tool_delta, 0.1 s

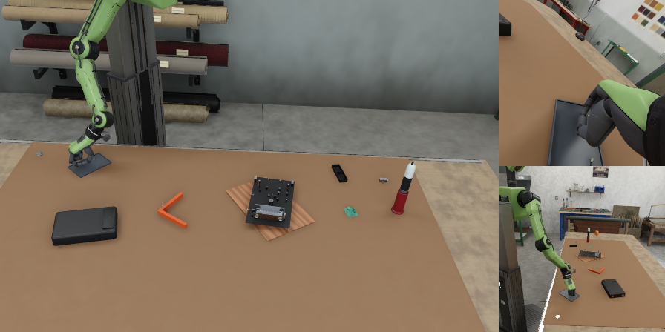R -639 1178 1526, -5 100 -3, -92 -6 -40, 0, tips 18 39 106, 19 52 108, 7 44 67, -10 41 59. Base. Camera 1953, 3 60 80, 100 -4 0

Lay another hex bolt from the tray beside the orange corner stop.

R500501482498502499500t500503498i500497498m500500500r500500500 B500500500
